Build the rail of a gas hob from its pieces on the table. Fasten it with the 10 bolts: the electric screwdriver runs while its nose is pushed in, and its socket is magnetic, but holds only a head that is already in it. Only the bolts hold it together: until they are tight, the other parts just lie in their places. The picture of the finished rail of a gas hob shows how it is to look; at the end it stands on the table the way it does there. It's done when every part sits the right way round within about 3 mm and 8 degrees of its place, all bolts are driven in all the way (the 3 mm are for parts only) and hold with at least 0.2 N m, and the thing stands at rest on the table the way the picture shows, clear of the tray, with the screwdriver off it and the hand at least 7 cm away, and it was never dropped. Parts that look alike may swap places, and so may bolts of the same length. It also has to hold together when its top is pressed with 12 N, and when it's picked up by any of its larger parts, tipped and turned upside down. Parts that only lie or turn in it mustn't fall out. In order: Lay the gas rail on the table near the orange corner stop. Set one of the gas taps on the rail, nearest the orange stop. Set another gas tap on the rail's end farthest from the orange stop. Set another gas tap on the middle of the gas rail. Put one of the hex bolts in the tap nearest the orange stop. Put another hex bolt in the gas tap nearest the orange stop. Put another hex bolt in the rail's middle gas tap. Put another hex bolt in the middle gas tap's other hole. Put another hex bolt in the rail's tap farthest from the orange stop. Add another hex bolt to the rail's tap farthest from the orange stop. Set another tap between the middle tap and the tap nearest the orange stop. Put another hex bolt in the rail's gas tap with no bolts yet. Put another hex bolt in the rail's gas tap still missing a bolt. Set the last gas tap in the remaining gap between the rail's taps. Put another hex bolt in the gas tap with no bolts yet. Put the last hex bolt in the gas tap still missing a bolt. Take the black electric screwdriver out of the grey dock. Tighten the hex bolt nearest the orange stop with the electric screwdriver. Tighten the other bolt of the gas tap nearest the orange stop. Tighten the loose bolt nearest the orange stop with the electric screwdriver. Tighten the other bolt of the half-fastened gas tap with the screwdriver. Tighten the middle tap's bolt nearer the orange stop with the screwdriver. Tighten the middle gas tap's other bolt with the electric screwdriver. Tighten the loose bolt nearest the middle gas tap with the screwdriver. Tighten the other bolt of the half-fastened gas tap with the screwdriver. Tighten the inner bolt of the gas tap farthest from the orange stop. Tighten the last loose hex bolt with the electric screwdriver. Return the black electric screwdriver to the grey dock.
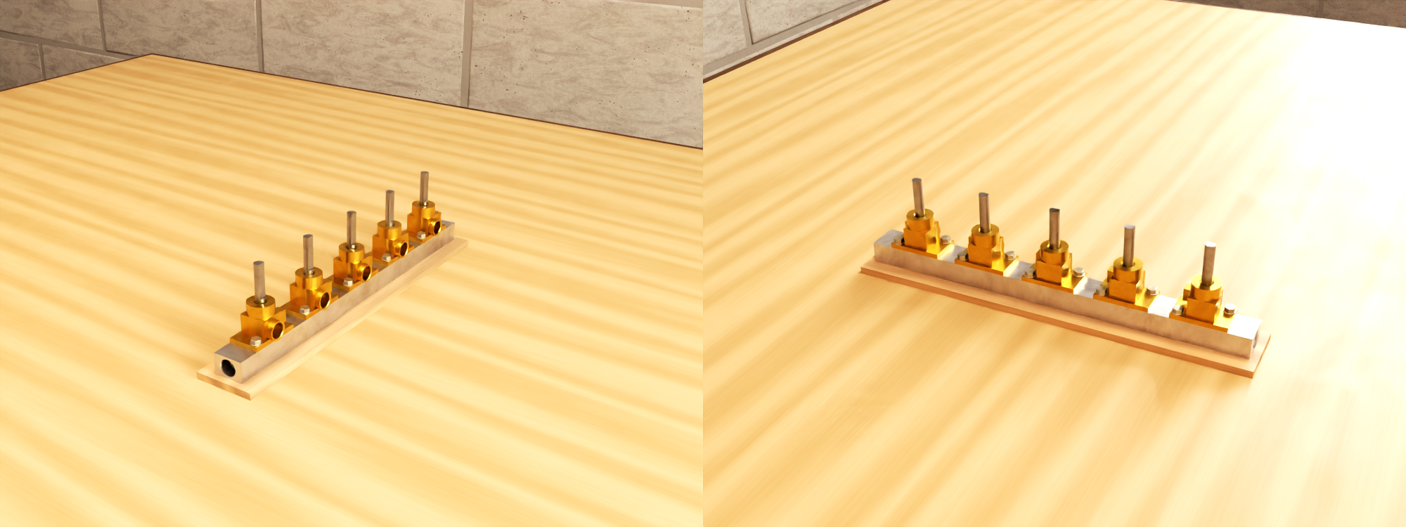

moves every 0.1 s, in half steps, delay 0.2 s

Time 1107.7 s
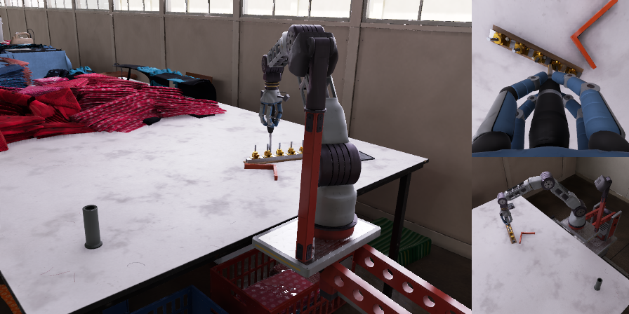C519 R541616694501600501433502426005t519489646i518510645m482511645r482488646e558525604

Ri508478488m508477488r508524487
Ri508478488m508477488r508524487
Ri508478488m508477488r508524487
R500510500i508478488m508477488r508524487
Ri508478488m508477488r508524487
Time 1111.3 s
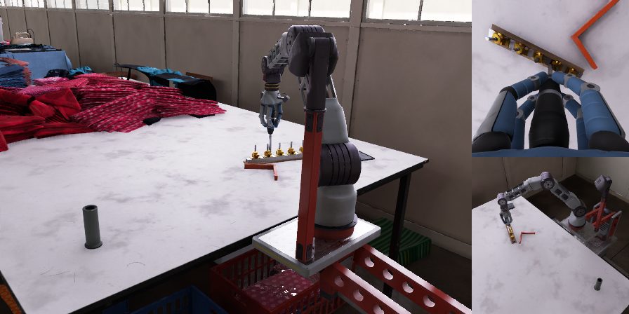C519 R541617694502600501433502426005t519489646i518510645m482511645r482488646e558525605

R498490500i508478488m508477488r508524487
R500476500i508478488m508477488r508524487
R500458500i508478488m508477488r508524487
R510454498i508478488m508477488r508524487
R526466495i508478488m508477488r508524487
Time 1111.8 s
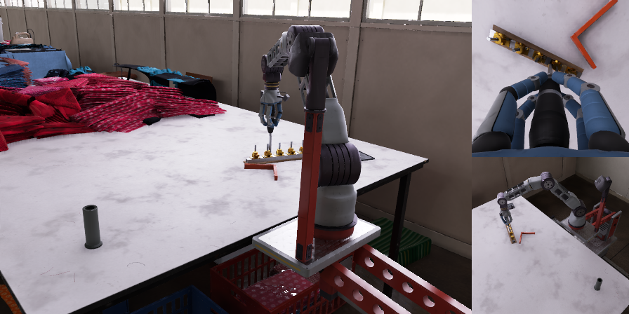C519 R540615694502600501433502426005t519489646i518510645m482511645r482488646e558525604

R534480495i508478488m508477488r508524487
R528494495498500502500i508478488m508477488r508524487
R518500496i508478488m508477488r508524487
R512502498i508478488m508477488r508524487
R508500498i508478488m508477488r508524487
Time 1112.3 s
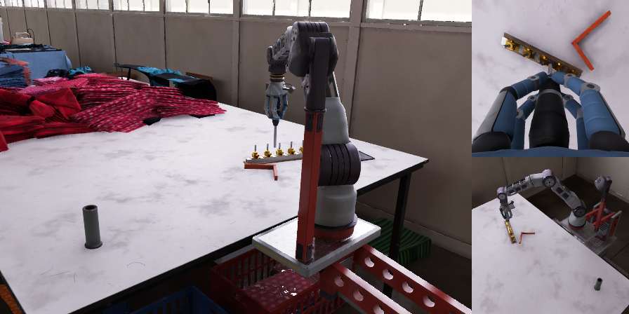C519 R546608693501600501433501426005t519489646i518510645m482511645r482488646e561522602

R506500500i508478488m508477488r508524487
Ri508478488m508477488r508524487
Ri508478488m508477488r508524487
Ri508478488m508477488r508524487
Ri508478488m508477488r508524487
